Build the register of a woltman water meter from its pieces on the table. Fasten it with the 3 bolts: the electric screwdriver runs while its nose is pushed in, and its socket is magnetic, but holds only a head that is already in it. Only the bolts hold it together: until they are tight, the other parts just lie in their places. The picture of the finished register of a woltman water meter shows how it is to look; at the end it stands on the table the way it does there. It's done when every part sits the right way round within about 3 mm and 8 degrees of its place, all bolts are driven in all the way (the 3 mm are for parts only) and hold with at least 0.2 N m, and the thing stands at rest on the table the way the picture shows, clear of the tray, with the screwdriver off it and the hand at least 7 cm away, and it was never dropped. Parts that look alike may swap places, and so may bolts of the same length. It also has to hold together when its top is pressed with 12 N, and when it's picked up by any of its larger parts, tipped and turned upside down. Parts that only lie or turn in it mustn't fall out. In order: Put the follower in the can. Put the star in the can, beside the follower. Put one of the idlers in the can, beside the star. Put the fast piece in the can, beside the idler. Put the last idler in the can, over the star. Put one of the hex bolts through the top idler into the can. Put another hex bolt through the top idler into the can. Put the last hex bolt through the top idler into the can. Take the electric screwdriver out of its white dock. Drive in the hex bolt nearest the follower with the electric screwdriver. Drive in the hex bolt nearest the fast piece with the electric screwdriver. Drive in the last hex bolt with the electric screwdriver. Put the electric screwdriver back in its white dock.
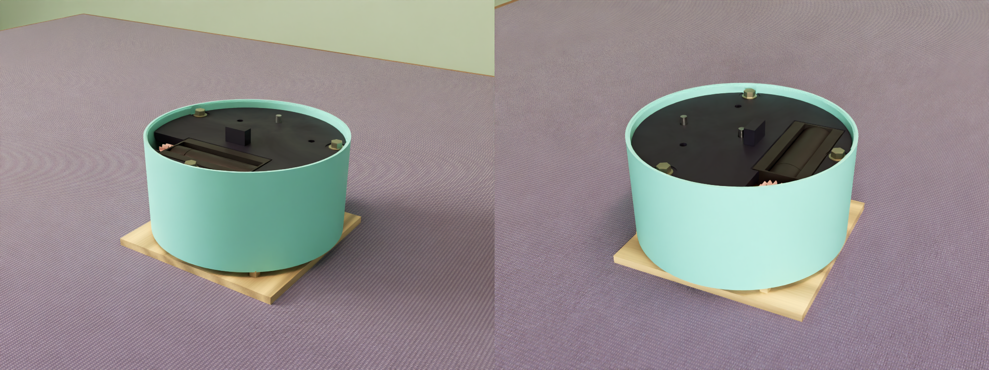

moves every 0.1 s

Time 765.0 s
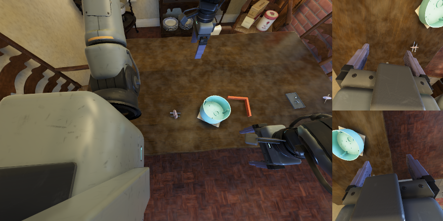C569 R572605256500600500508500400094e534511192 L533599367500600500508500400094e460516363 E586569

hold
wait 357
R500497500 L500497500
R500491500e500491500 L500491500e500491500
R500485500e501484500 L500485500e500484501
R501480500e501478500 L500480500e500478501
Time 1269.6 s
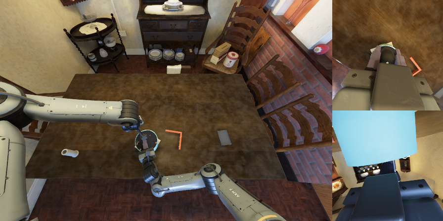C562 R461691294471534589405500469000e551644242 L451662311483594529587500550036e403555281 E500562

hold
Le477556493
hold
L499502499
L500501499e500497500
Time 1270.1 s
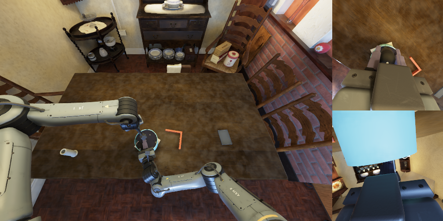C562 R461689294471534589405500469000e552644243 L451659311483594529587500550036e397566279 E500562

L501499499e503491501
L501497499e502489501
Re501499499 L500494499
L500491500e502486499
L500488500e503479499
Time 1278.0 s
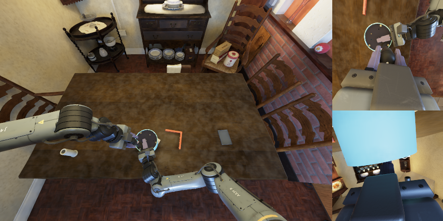C562 R461689294471534589405500469000e552644243 L458645281532595500491503400036e369561255 E500562

L500514496496491499500
L500508497498496500500
hold
hold
L500499500500500500500
hold
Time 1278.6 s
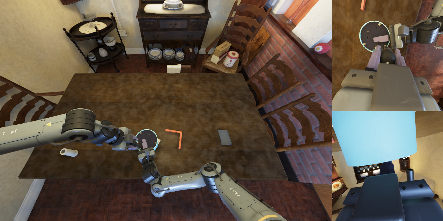C562 R461689294471535589405500469000e552644243 L458650280533594500500500400036e369564254 E500562

hold
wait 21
L500501499
L500505499
L500508500
L500510500
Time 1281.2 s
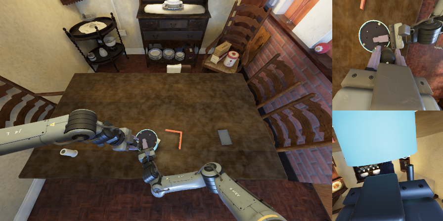C562 R461689294471535589405500469000e552644243 L458653280533594499500500400036e369565255 E500562

L499510500
L500508500
L500505500
L500503500
hold
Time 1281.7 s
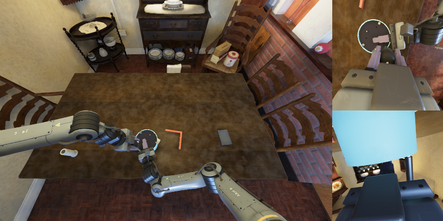C562 R461689294471535589405500469000e552644243 L458656280533594499500499400036e370567255 E500562

L500501499
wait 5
L500503500
L500504500
L500504499
L500504499
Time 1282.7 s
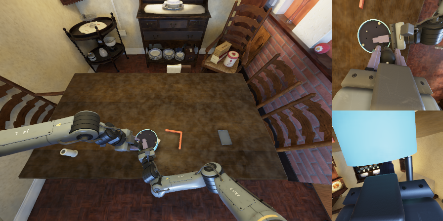C562 R461689294471535589405500469000e552644243 L458657280533594500500500400036e369568255 E500562

L500504499
hold
L498505498
hold
L500504500
